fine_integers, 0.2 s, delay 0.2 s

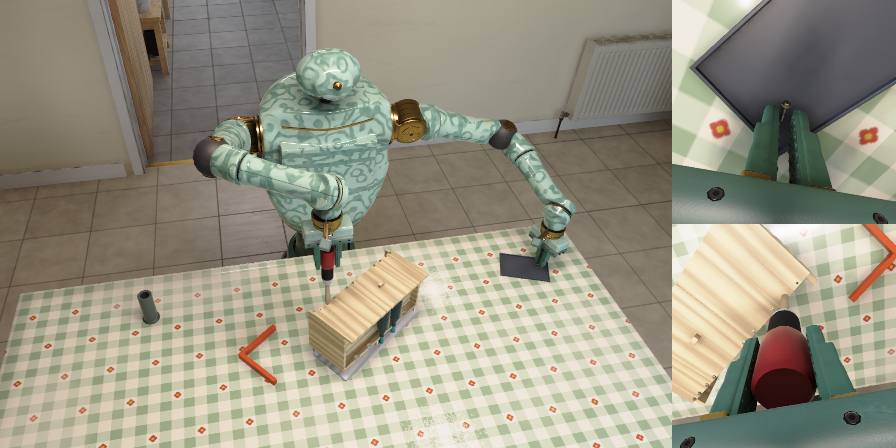R 533 -73 327, 3 0 -100, 1 -100 0, 36. L 345 637 16, 0 -2 -100, -95 -32 1, 9. Base. Camera 1487 -243 1318, -73 14 -67, 18 98 1
53287,-7347,32684,-31381,-132,-398,3561,34481,63654,1567,25443,-18179,138,943,0,0,0

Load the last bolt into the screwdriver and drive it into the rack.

53375,-7384,32165,-31401,-143,-399,0,34550,63641,1458,25504,-18228,168,0,4,-16,-4
